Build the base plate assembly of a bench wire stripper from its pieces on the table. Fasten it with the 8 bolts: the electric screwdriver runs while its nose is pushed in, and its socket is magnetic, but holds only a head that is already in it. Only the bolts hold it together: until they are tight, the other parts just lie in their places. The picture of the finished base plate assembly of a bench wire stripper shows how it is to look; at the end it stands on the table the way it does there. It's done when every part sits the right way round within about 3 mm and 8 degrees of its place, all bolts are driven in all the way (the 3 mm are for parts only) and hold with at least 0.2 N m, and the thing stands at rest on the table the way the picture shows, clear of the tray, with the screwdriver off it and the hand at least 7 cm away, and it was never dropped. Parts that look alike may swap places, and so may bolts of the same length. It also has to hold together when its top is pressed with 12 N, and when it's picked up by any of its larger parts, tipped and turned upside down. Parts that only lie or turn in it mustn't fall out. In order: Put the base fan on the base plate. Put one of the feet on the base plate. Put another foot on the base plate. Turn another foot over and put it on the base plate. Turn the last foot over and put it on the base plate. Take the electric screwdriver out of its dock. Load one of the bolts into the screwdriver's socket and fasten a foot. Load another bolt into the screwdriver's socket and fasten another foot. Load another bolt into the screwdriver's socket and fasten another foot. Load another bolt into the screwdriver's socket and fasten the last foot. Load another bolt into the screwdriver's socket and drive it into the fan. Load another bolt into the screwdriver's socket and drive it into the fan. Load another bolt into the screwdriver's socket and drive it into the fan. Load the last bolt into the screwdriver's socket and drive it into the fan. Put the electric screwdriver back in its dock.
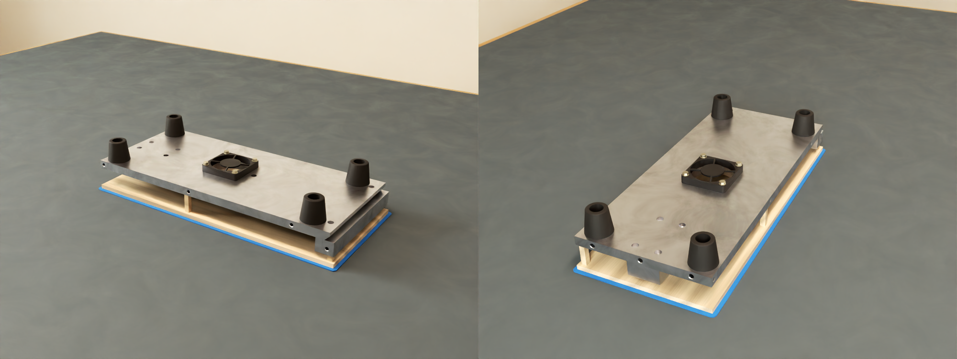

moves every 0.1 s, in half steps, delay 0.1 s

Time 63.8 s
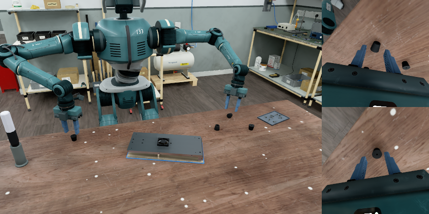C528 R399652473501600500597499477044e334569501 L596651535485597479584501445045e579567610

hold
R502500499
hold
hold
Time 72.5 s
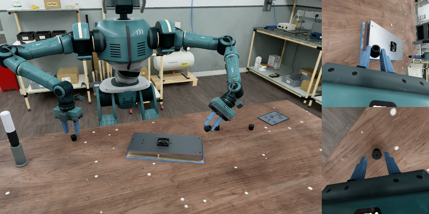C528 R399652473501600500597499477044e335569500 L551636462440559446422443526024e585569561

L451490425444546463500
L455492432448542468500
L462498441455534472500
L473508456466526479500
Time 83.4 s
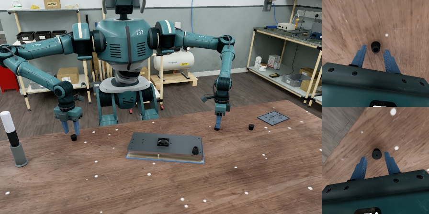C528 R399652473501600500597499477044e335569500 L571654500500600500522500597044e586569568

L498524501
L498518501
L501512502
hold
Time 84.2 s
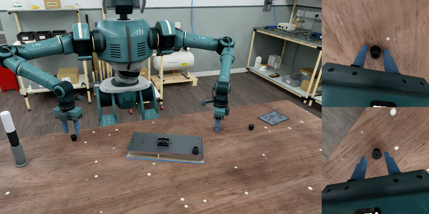C528 R399652473501600500597499477044e335569500 L570659500500600499522501598040e586571567

hold
hold
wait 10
L500498500
L498480501
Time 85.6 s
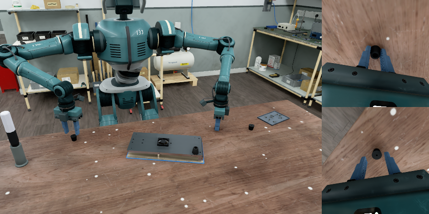C528 R399652473501600500597499477044e335569500 L570659500500600499522501598025e586571567

L498458501
L498442501
L494438496500498500500
L482442483502496499500e501480489
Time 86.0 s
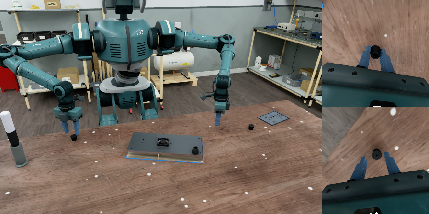C528 R399652473501600500597499477044e335569500 L570652500500600498522502597025e586569569

L464448465502496499500
L446464444502494499500
L436482430500492500500
L434490426500492500500
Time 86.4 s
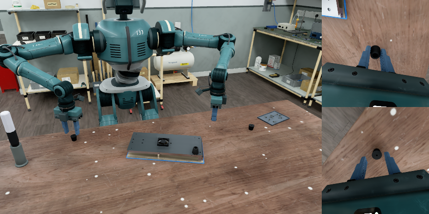C528 R399652473501600500597499477044e335569500 L561640491501600499518501598025e586566563

L435490428500492500500
L436488430500492500500
L434488431500492500500
L438496438498494501500
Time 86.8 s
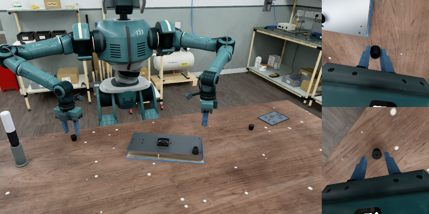C528 R399652473501600500597499477044e335569500 L550639478501600500513500599025e580567545

L448510449498494501500
L469526474
L487534492
L498526501
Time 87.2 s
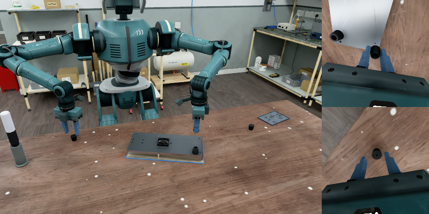C528 R399652473501600500597499477044e335569500 L539641467501600500508500600025e574569533

L501510502
hold
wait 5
L500502500
L499508498
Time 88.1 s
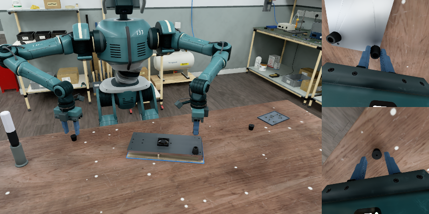C528 R399652473501600500597499477044e335569500 L539643468501600499509501600025e573571533

L499516498
L497520499
L497520499
L499514498
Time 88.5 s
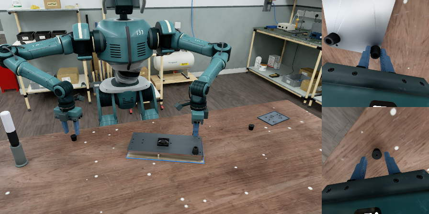C528 R399652473501600500597499477044e335569500 L538646467500600499509501600025e573572532

L499510498
L500508500
L500506500
L500504500
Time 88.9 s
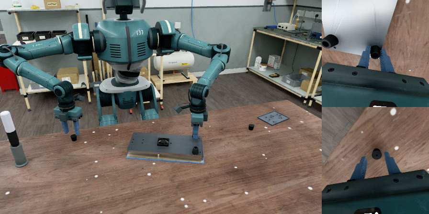C528 R399652473501600500597499477044e335569500 L538649467500600499509501600025e572573532

hold
L500504500
hold
L500504500
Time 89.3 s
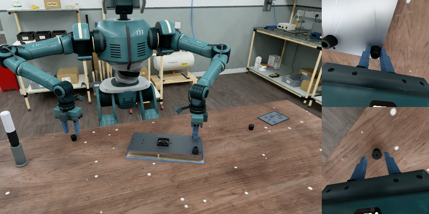C528 R399652473501600500597499477044e335569500 L538650467501600499509501600025e572573532

hold
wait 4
Le500526506
hold
hold
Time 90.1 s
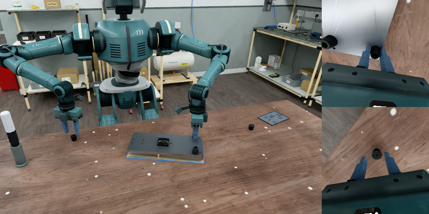C528 R399652473501600500597499477044e335569500 L538650467501600499509501600025e572575532

hold
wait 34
R502504499
R506516498502500499500
R508526498
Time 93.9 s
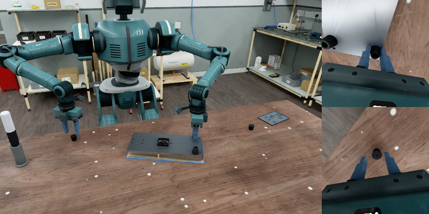C528 R399652473501600500597499477044e335570500 L538650467500600499509501600025e572577533

R505526496
R501518497
R500510500
hold
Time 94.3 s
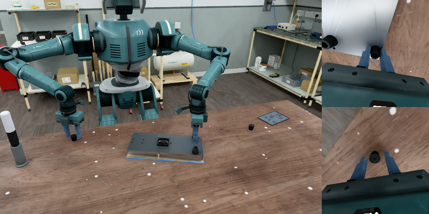C528 R400657473501600500597499477044e336571498 L538650467500600499509501600025e572577533

R500500500
R500500500501500502460
R500500500501500502460
R499500498500500500460
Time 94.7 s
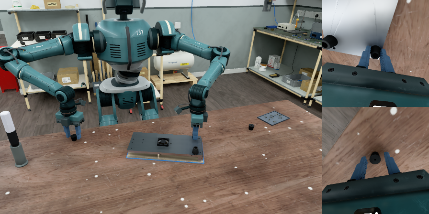C528 R400658473501600501597499477039e337571498 L538650467500600499509501600025e572577533

R499500498500500500465
hold
hold
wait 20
L501502502500500500514
